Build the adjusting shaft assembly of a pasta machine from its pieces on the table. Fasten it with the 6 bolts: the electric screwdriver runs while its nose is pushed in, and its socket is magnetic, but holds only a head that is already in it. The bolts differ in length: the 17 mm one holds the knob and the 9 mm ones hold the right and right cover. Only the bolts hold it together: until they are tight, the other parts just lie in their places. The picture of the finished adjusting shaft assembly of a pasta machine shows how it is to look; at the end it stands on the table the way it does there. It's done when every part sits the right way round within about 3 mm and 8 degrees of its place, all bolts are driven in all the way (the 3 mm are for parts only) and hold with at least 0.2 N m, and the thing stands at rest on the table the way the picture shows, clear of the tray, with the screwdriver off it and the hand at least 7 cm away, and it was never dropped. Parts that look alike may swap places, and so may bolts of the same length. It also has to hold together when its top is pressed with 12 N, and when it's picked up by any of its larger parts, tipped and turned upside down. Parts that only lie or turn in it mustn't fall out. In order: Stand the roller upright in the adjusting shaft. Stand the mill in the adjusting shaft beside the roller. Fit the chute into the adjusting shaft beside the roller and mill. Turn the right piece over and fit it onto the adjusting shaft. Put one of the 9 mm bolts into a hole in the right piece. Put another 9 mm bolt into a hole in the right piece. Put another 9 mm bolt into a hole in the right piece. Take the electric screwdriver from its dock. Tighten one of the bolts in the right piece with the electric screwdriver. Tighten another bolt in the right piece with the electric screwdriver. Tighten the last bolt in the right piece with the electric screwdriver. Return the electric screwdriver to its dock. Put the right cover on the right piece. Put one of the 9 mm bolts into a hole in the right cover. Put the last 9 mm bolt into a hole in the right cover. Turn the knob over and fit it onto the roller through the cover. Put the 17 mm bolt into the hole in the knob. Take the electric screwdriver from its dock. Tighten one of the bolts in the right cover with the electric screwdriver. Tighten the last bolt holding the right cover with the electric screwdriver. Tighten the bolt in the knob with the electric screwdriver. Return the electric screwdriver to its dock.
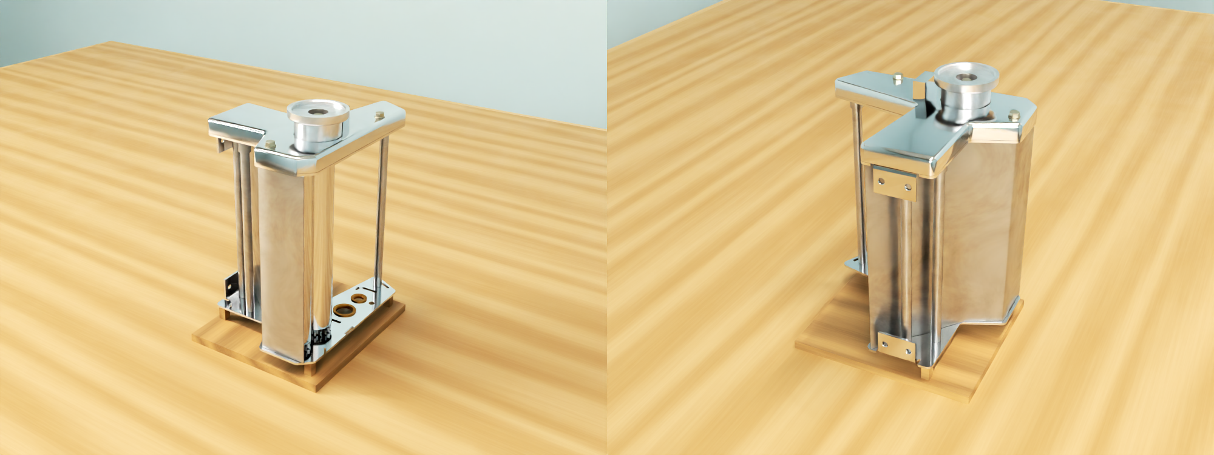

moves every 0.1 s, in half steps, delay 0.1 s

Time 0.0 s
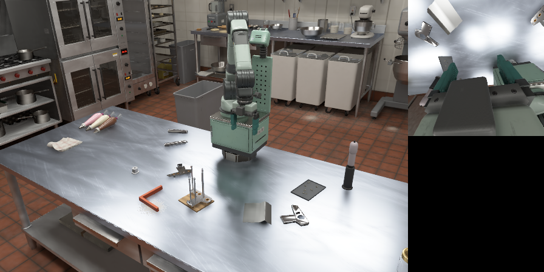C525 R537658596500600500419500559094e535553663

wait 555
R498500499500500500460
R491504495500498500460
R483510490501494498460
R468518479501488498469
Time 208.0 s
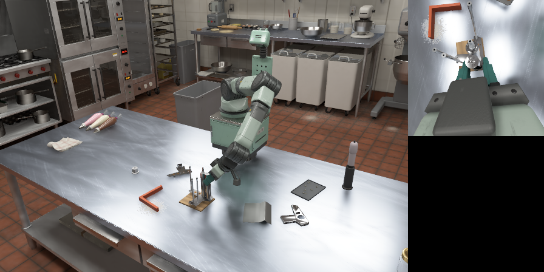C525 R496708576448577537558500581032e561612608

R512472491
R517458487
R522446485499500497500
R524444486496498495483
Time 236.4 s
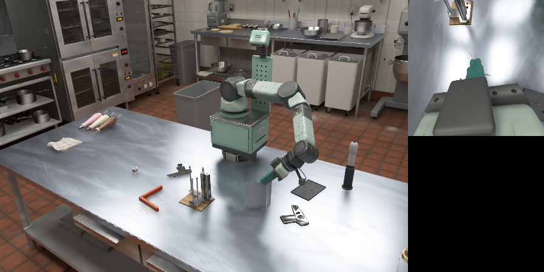C525 R553701561436572527539500592000e592628621

R500500500
hold
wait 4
R499500502500500500514
R499500502501500498509
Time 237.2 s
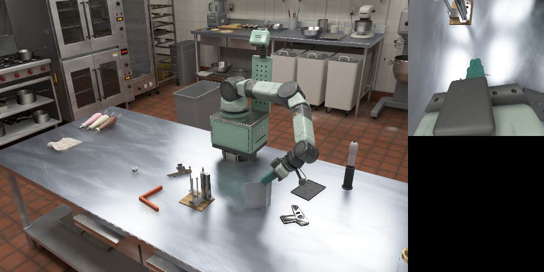C525 R553701561436572527539500592000e592628620

hold
hold
hold
hold
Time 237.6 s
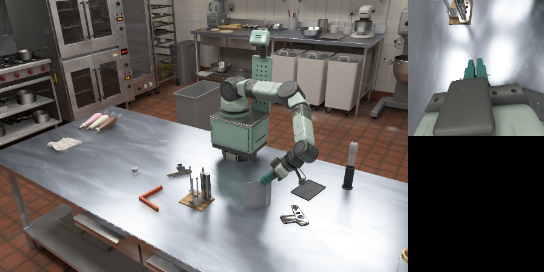C525 R553701561437573527539499592008e592627620

hold
hold
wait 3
R497500501499498502500
R493500500499494502500
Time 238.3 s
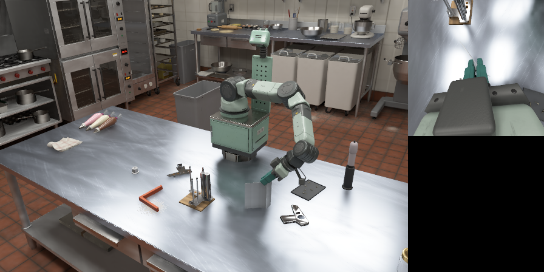C525 R553701561437573527539499592008e592628620

R490500501501486503500
R486500504501478503500
R485500503500470500500
R484500500499468497500
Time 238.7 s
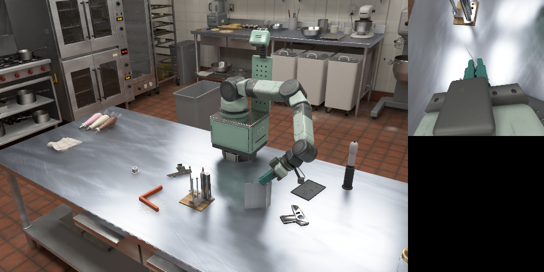C525 R551701561433571521530500595008e595626623

R486500501499466495500
R485502498499466490500
R483504497499474486500
R482506499500482479500
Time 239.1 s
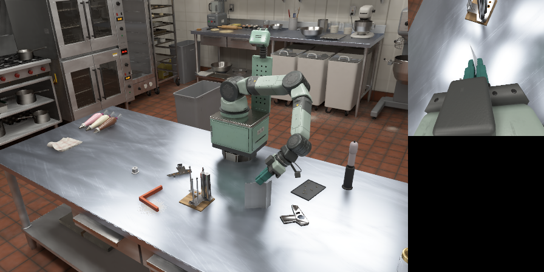C525 R547702561433575503505500600008e599618629

R480506498500488472500
R479508497500494468500
R478508499501498466500
R478508499502500464500
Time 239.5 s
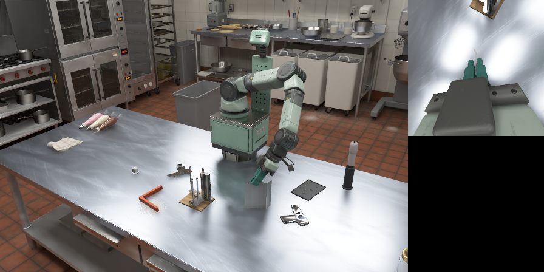C525 R543703561449586497495500600008e591606627

R480508498502500464500
R479508500502500464500
R481508501501500466500
R479508500500500468500
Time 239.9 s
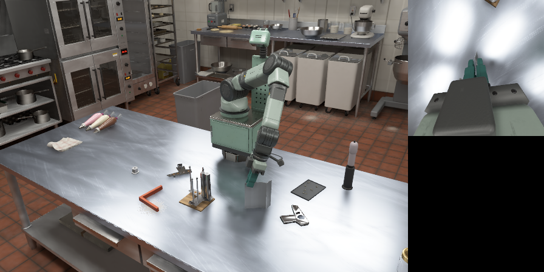C525 R539705561473596499494500600008e573595621

R482506499501500470500
R485504498502500476500
R491504499500500484500
R496502500499500490500
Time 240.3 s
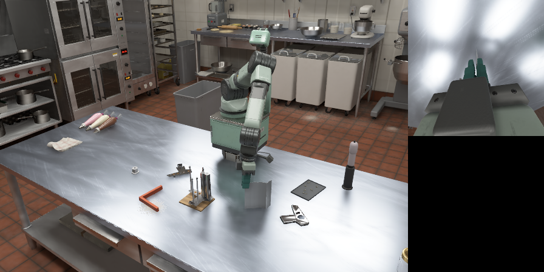C525 R535707560494600500494500600008e556591616

R498500499500500496500
R498500499
hold
hold
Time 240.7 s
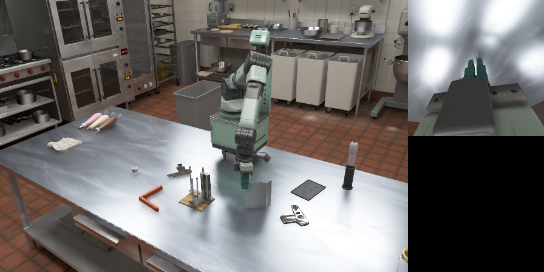C525 R534707560499600500495500600008e552591616

R500500500500500500492
hold
hold
hold
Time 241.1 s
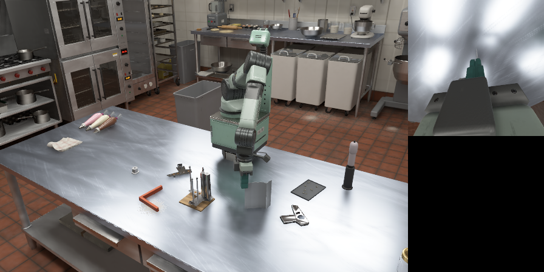C525 R534707560499600500495500600001e552591616

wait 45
R500496500
R497486501
R490474501501500498500
R476458505502498497500
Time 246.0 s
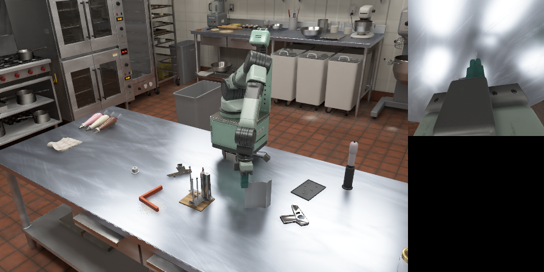C525 R534706560499600500495500600000e552590616

R458448508503496495500
R439442509504494493500
R427442511504492493500
R417442512504492493500
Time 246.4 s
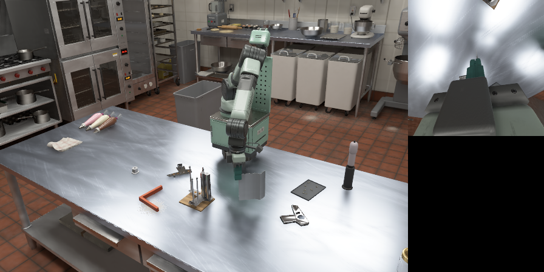C525 R525695562502600502492498600000e546584619

R417446512501492494500
R415446511500492496500
R415446511499492497500
R412442512498492499500
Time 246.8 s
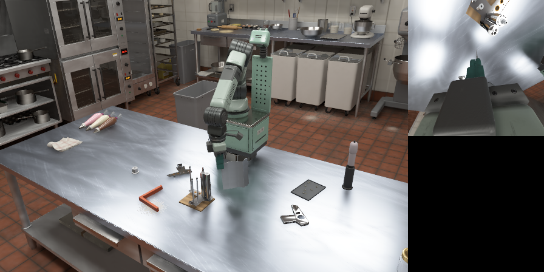C525 R507683564506600504485497599000e534579623

R415444511496492502500
R413444510497494505500
R418448511497496505500e475492511
R428454509497496505500
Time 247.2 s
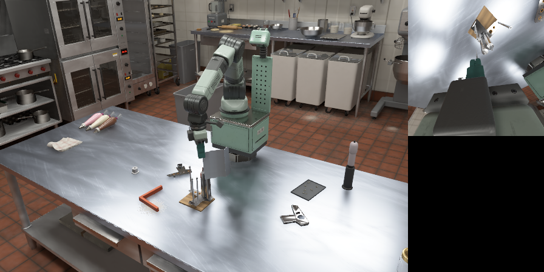C525 R488671567505600502479499598000e525575627

R439462506497498505500
R457474503499498506500
R476484502
R490494501
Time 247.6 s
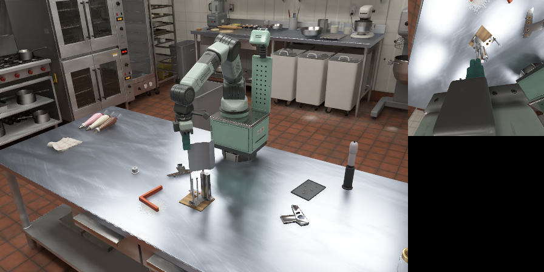C525 R475662568500600500477500597000e521574629

hold
hold
hold
hold
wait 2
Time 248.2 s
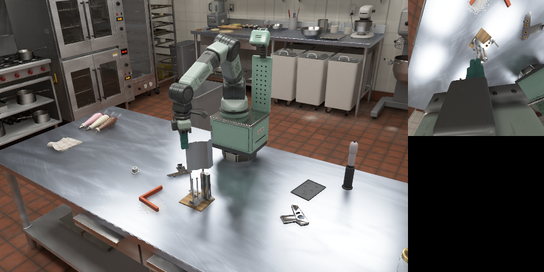C525 R473662568500600500477500597000e520574629

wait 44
R500500500
R500504500
R500508500
R502514501
R502518501
R502520501
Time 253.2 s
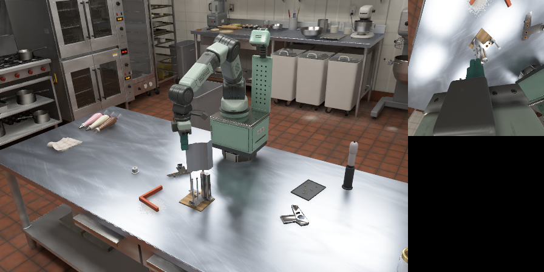C525 R473664568500600500477500597000e520575628

R500516500
R500512500
R500506500
hold
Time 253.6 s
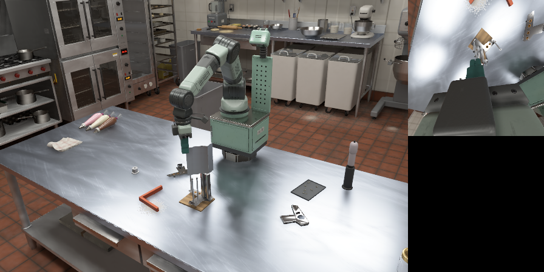C525 R474667569500600500477500597000e520576627

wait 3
R500500500
R500502500
R500506500
R500508500
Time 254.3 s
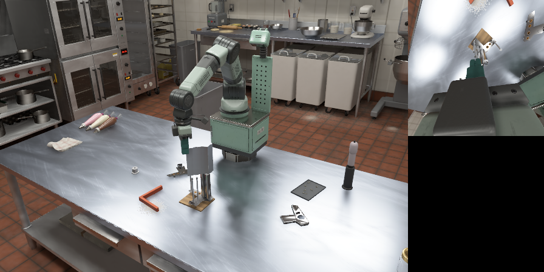C525 R474668569500600500477500597000e520576627

R501510498
R500510500
R500508500
R500506500
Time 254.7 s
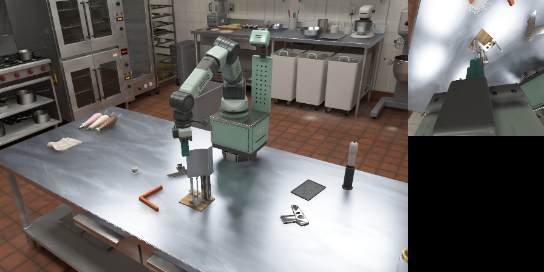C525 R473670569500600500477500597000e520577626

R500506500
R500504500
hold
hold
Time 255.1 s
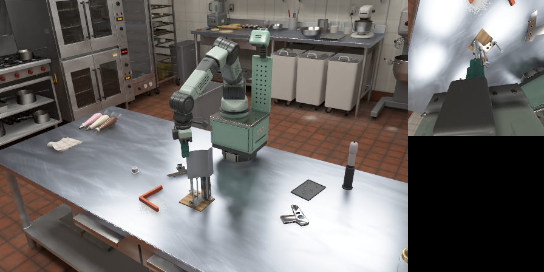C525 R474672568500600500477500597000e519577626

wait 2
R500502500
R500508500
R500518500
R502530501
R502542501
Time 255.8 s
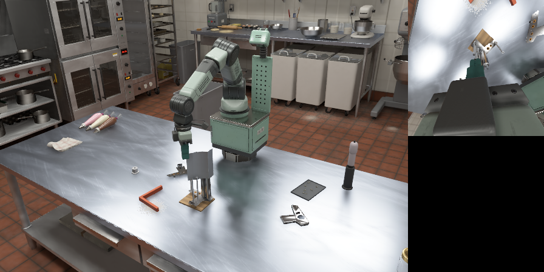C525 R473674568500600500477500597000e519578625

R500550500
R500550500
R500552500
R500550500
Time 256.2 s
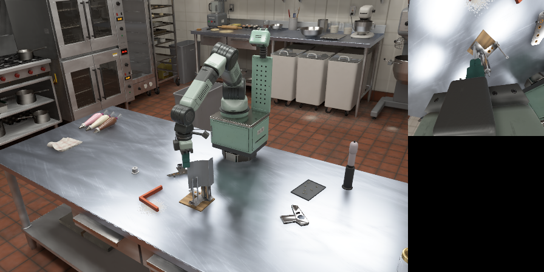C525 R474685568500600500477500597000e518582622

R498546499
R498540499
R498536499
R498530499
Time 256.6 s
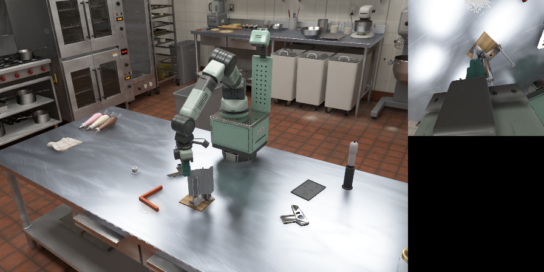C525 R473695568500600500477500597000e516587618

R498524499
R499518502
R499510502
R500506500
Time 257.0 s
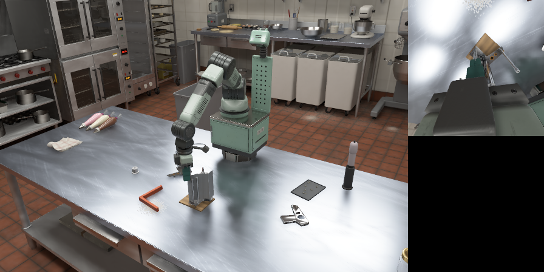C525 R473700568500600500477500597000e515590616

hold
hold
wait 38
R498500499
R498502499
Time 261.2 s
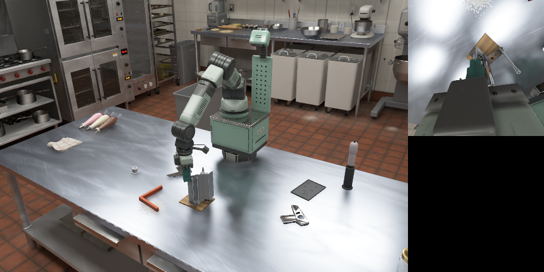C525 R473701568500600500477500597000e514591616

hold
R500502500
hold
hold
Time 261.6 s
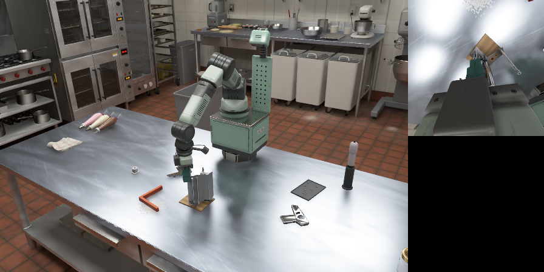C525 R473702568500600500477500597000e514591616

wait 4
R498500499
R498504499
R499504502
R502504501
R500504500
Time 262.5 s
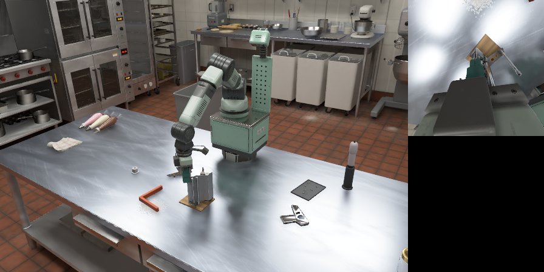C525 R472702568500600500477500597000e514592616

R500504500
R500504500
R500500500
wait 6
R502500501
hold
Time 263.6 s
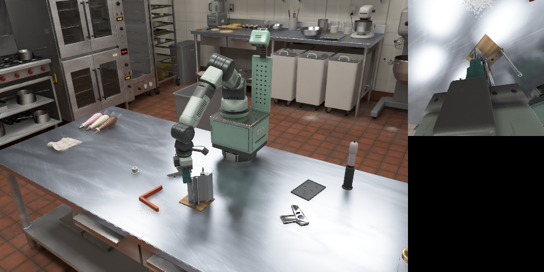C525 R472703568500600500477500597000e514592616

hold
hold
R499500502
hold
R498500499
